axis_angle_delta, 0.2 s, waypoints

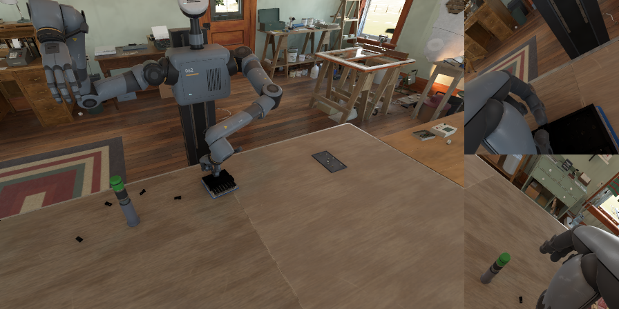R 375 -476 467, 0 0 -100, 100 0 0, 96, tips 17 -13 122, 29 106 123, 6 107 125, -18 107 121. L 430 -85 33, 0 0 -100, 95 32 0, 0, tips 17 -33 108, 25 -55 109, 6 -45 63, -14 -43 56. Base. Camera 1181 -288 722, -74 30 -60, 38 92 -2

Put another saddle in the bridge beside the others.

right position: 0.0 0.0 0.0; thumb: 0.0 0.0 0.0; index: 0.0 0.0 0.0; middle: 0.0 0.0 0.0; ring: 0.0 0.0 0.0
left position: 0.0 0.0 -0.2; gripper: 0.0; thumb: 0.2 -0.8 -0.4; index: -0.1 0.7 -0.4; middle: 0.0 0.0 0.0; ring: 0.0 0.0 0.0
base: 0.0 0.0 0.0
